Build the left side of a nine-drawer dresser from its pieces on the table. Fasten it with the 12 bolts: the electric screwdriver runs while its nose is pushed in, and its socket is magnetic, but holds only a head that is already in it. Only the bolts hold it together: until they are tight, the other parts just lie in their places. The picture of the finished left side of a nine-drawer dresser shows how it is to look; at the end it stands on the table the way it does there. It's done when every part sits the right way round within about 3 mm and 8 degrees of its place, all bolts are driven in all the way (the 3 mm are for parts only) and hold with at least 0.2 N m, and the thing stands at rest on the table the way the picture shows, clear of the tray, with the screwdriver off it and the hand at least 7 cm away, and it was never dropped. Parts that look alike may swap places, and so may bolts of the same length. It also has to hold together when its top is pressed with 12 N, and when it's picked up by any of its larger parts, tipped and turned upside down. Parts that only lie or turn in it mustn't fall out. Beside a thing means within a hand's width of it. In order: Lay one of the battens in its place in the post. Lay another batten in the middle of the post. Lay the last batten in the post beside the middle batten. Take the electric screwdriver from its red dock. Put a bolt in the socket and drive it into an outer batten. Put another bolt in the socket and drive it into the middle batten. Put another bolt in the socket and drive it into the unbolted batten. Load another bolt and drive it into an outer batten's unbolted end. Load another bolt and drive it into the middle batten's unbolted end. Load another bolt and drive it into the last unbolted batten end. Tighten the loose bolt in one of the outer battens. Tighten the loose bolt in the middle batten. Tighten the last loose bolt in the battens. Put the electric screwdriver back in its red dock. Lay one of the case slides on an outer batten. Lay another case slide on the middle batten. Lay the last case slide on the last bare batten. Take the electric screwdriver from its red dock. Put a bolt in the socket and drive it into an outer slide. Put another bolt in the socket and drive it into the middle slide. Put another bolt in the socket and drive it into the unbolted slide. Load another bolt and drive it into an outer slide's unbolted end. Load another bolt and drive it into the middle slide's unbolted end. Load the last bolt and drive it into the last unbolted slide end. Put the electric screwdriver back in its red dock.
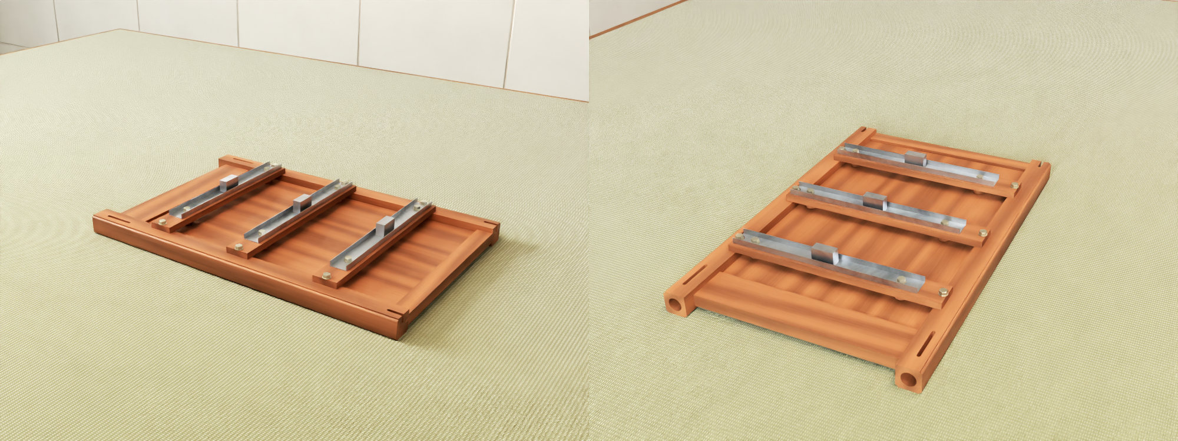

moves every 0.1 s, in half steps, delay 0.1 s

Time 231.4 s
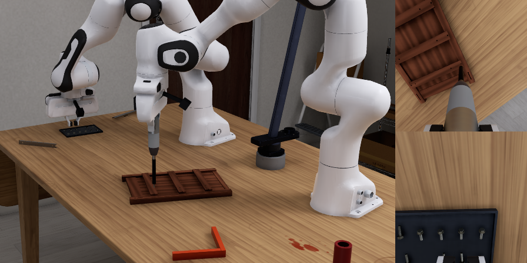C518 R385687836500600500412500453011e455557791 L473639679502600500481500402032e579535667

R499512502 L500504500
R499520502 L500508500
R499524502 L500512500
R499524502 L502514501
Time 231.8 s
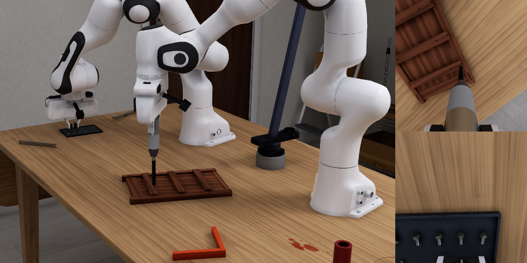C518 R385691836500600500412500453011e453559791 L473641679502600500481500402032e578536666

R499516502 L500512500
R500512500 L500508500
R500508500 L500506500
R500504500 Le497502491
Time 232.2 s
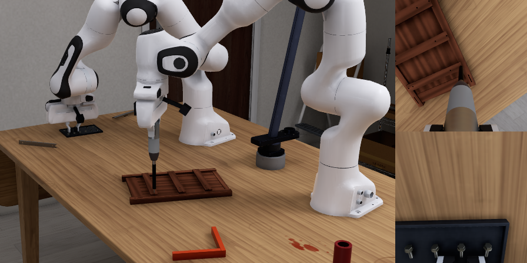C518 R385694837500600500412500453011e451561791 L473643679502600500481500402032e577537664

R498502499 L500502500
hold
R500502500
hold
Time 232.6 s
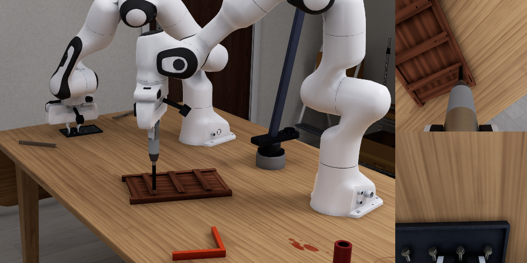C518 R385695837500600499412500453011e451561791 L473644679502600500481500402032e577537663

R500502500
hold
R500502500
hold
R500502500
hold
R500502500500500500489
hold
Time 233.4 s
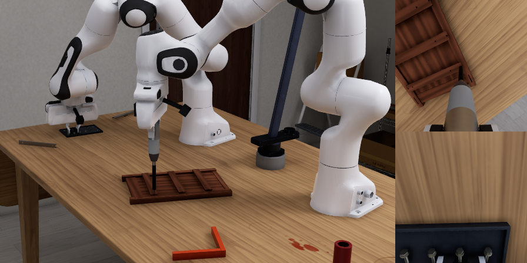C518 R384695837500600500412500453011e450562790 L473644679502600500481500402032e577537663

hold
hold
hold
hold
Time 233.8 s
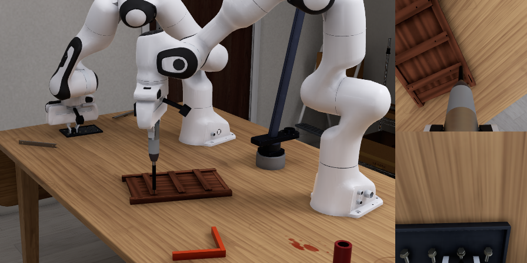C518 R384695837500600500412500453002e450562790 L473644679502600500481500402032e577537663

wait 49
L500500500
L500502500
hold
L501502498
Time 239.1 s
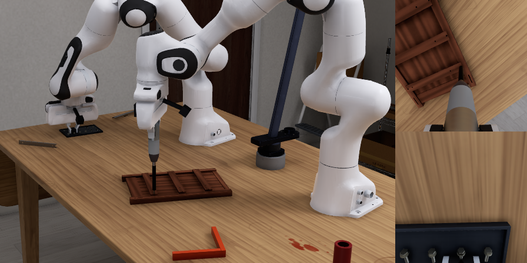C518 R384695837500600500412500453002e450562790 L473644679502600500481500402032e577537663

L501502498
L500502500
L500500500
hold
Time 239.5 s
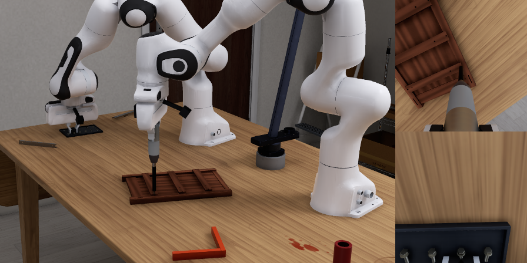C518 R384695837500600500412500453002e450562790 L473645679502600500481500402032e576537663

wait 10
L499498502
hold
L499498502
hold
L500502500
L500504500
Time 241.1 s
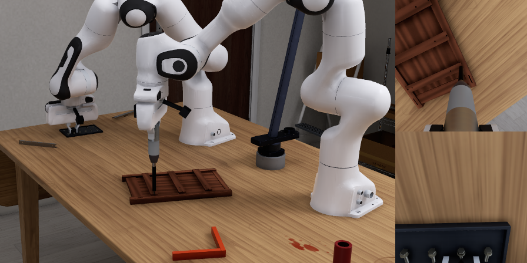C518 R384695837500600500412500453002e450562790 L473645679502600500481500402032e576537662

L500506500
hold
hold
hold
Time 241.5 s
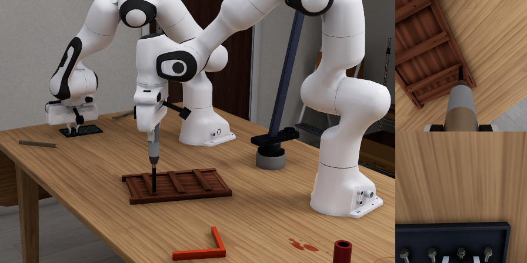C518 R384695837500600500412500453002e450562790 L473646679502600500481500402032e576538662

L499500502
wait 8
L500498500
L500496500
hold
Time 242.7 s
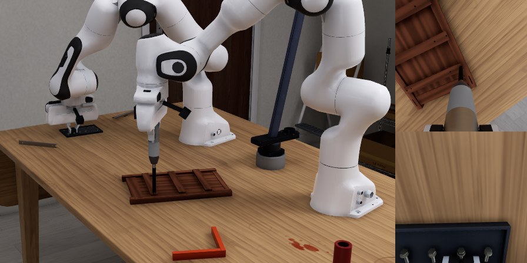C518 R384695837500600500412500453002e450562790 L473646679502600499481500402032e576537662

hold
L498496499
L496496499
hold
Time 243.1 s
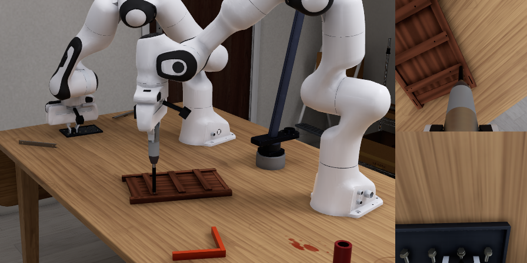C518 R384695837500600500412500453002e450562790 L473645679502600500481500402032e575538662

hold
L500498500
L500500500
hold
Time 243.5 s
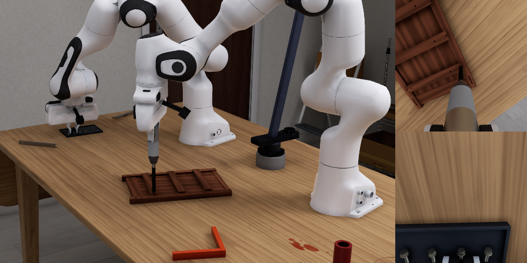C518 R384695837500600500412500453002e450562790 L473646679502600500481500402032e575538662

L501500498
hold
L500500500
L500500500
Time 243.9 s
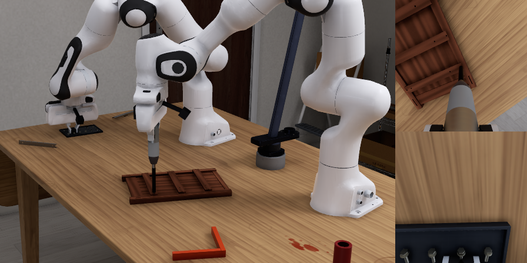C518 R384695837500600500412500453002e450562790 L473646679502600500481501402032e575538662

hold
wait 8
L500498500
L500494500
hold
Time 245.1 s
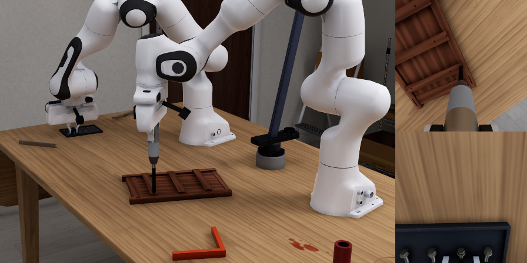C518 R384695837500600500412500453002e450562790 L473646679502600500481500402032e576538662

hold
hold
L498498499
hold
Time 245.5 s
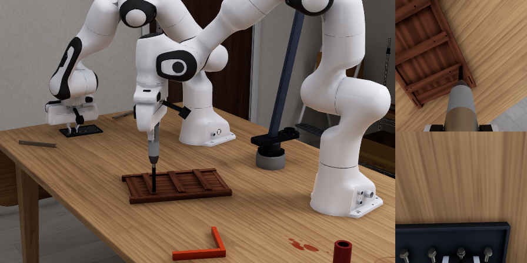C518 R384695837500600500412500453002e450562790 L473645679502600500481500402032e576538662

hold
L498498499
hold
L498500499
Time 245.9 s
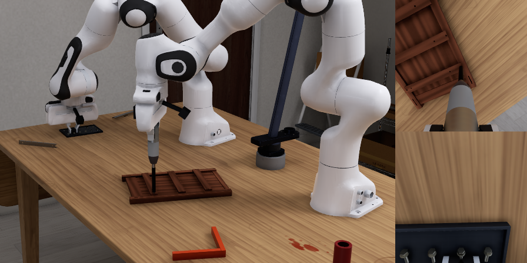C518 R384695837500600500412500453002e450562790 L473646679502600500481500402032e575538662

L500500500
L500500500
hold
hold
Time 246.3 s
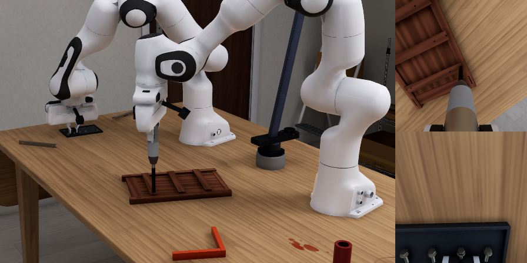C518 R384695837500600500412500453002e450562790 L473646679502600500481501402032e575538661

hold
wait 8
L500496500
L500494500
hold
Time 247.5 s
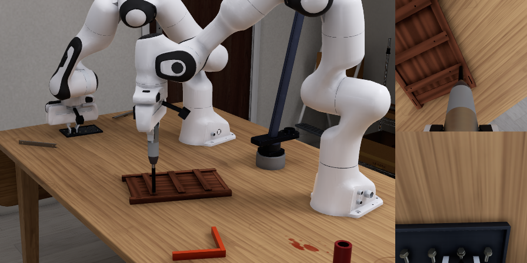C518 R384695837500600500412500453002e450562790 L473646679502600500481500402032e575538662

hold
L498496499
hold
hold
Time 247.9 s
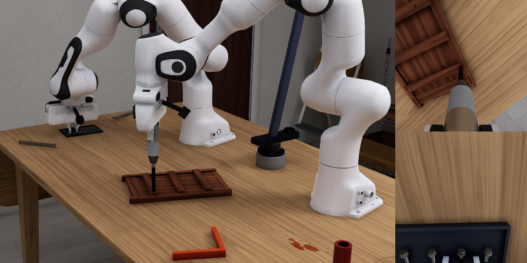C518 R384695837500600500412500453002e450562790 L473645679502600500481501402032e575538662

hold
L499500502
hold
L500502500
L498502499
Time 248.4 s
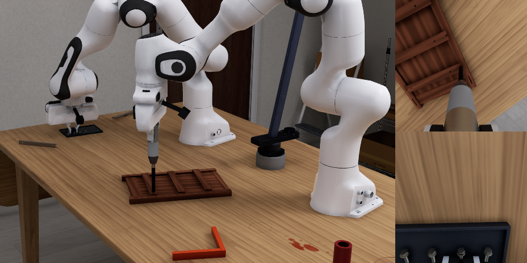C518 R384695837500600500412500453002e450562790 L473646679502600500481500402032e575538662

hold
hold
hold
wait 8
L500498500
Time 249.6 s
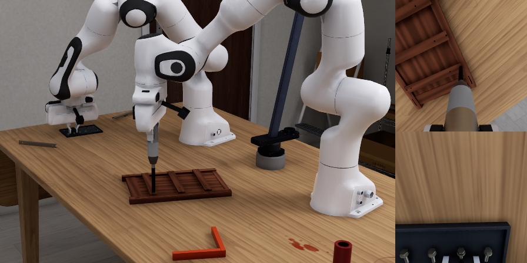C518 R384695837500600500412500453002e450562790 L473646679502600500481501402032e575538661

L500496500
L498494499
hold
hold
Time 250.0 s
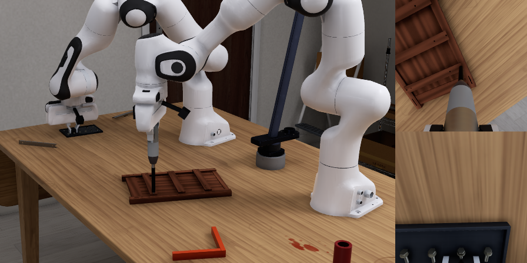C518 R384695837500600500412500453002e450562790 L473646679502600500481500402032e575538662

L499498502
hold
hold
hold
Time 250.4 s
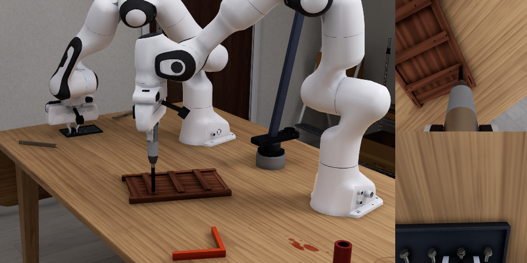C518 R384695837500600500412500453002e450562790 L473646679502600500481500402032e575538662

L500500500
hold
L499502502
hold
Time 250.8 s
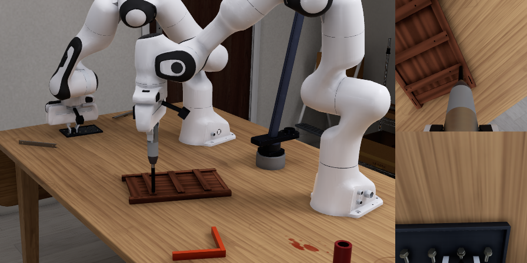C518 R384695837500600500412500453002e450562790 L473646679502600500481500402032e575538661

hold
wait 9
L498498499
hold
L499496498
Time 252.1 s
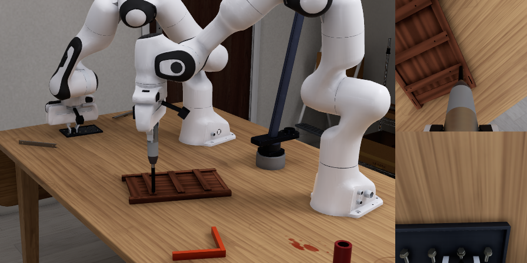C518 R384695837500600500412500453002e450562790 L473646679502600500481500402032e575538661

hold
L500496500
L499496502
hold
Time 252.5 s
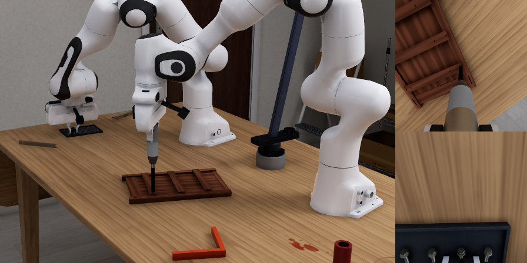C518 R384695837500600500412500453002e450562790 L473646679502600500481500402032e575538662

hold
hold
L500500500
hold
L499502502
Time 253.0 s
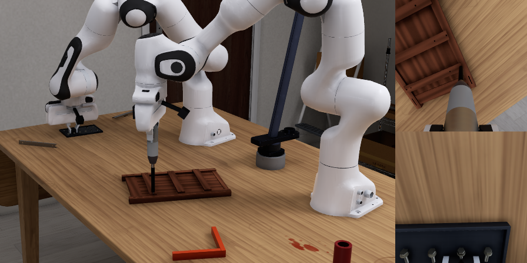C518 R384695837500600500412500453002e450562790 L473646679502600500481500402032e575538661

hold
hold
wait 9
L500500500499500502500
L500496500
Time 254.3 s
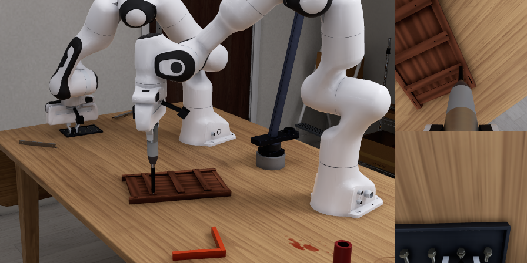C518 R384695837500600500412500453002e450562790 L473646680502600500481500402032e575538662

L500496500498500501500
hold
L498496499
L498496501
